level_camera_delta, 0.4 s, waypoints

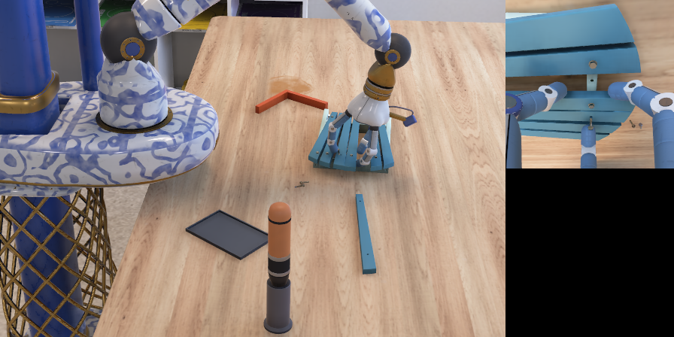R 219 862 1640, -27 96 4, -61 -13 -78, 56, tips 0 -36 146, 29 14 145, -35 18 147. Base. Camera 903, 0 48 88, 100 0 0

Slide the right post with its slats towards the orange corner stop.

R500500500500500500482t500505499i492498498m512495497
